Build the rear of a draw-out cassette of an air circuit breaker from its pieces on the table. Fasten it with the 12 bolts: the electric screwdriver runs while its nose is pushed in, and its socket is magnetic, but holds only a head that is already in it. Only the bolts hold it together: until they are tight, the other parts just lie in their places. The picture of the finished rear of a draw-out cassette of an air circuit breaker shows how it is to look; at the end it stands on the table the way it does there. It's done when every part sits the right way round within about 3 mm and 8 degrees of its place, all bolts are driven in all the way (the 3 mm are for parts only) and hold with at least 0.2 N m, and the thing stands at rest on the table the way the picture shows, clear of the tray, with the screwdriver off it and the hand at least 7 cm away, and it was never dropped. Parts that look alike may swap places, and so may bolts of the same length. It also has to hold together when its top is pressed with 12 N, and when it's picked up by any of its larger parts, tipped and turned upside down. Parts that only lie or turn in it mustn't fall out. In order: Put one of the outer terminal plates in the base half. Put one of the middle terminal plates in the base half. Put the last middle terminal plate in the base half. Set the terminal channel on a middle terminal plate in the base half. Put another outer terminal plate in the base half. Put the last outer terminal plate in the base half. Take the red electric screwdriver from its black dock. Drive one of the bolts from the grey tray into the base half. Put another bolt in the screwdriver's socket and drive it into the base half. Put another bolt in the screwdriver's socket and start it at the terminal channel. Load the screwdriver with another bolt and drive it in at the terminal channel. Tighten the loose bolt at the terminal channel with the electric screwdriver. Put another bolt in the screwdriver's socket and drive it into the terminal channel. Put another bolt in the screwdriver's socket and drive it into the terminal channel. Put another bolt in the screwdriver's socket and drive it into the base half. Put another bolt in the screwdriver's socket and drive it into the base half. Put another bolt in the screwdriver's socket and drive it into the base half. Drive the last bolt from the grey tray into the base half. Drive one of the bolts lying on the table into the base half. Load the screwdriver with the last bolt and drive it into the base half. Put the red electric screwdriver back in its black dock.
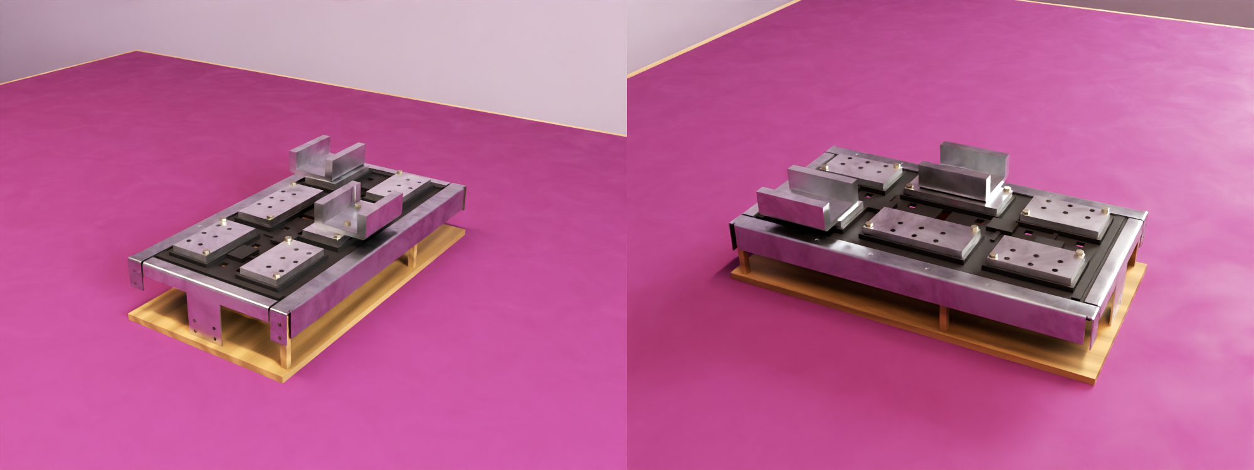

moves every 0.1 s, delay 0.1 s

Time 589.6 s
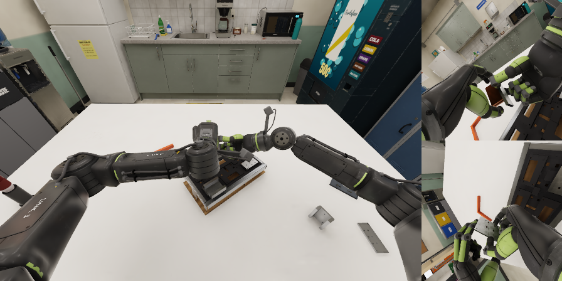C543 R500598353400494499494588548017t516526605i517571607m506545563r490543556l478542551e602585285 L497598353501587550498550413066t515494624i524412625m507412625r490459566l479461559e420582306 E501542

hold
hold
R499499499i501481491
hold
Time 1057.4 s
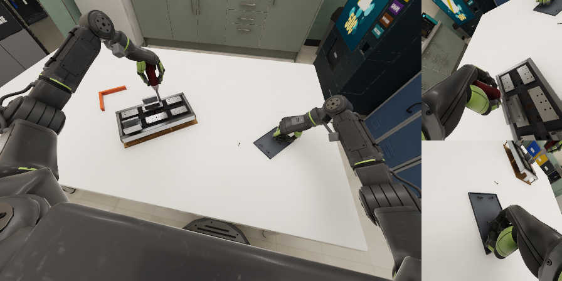C556 R572642343500600501401500516000t518539604i519556605m506543569r490540561l479540555e598597269 L442598385497600498415497447024t516477624i524438626m505436624r490457556l478458551e397570309 E512556

Rt499495503i499504504m500500506r500500505l500499504
R500499500i499506504r500501504
Rr500501504
Ri499506504r500500502 Lt495471490
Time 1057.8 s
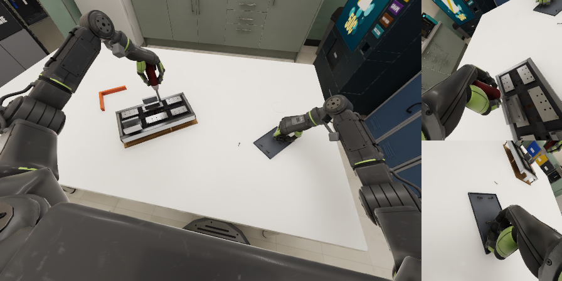C556 R573642344500600501401500516000t517536606i519558607m507543573r490540564l479539558e598597269 L442598385497600498415497447024t516477624i524438626m505436624r490457556l478458551e397570309 E512556

Ri499505503l500500501
Rt500499500
hold
Rt500501499i499502501
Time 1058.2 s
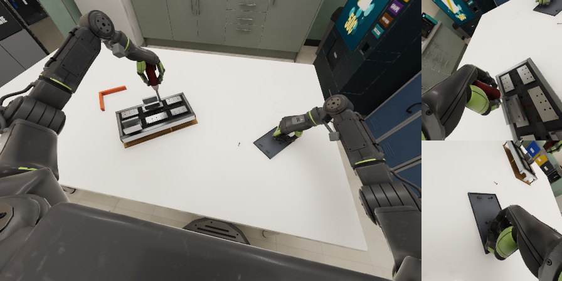C556 R573642344500600501401500516002t517534606i518559608m507543574r490540566l479539559e598597269 L442598385497600498415497447024t516477624i524438626m506436625r490457556l478458551e397570309 E512556

Rt501503499i500498499m500500499r500500499l500500499
Rt501506498i501495498m500500497r500500497l500500498
Rt501506498i501494498l501500497
R500501499m500500497r500500497
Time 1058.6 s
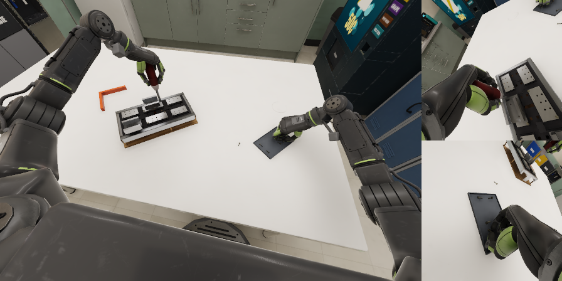C556 R572642344500600501401500516000t518538605i519557606m507543573r490540564l479539558e598597269 L442598385497600498415497447024t516477624i524438626m506436625r490457556l478458551e397570309 E512556

R500501499t500503499m500500497r500500497l501501497
Ri500498500m500500497r500500497
R500501499t500503499m500500497r500500497l500500498 Lm501512496
Rt500504499i500497500m500500497r500500497l500500498
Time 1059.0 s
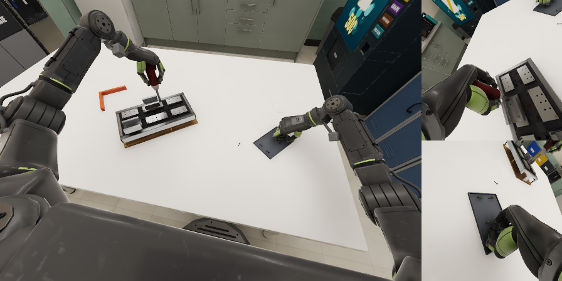C556 R572642344500600501401500516000t518540605i519555606m507543569r490540561l479540555e598597269 L442598385497600498415497447024t516477624i524438626m506436625r490457556l478458551e397570309 E512556

Rt500504498m500500497l500500498 Lt495472491
R501502499m500500497r500501498l500501498
Rt501505498i501496499m500500497
Rm500501498r500501499l500501499
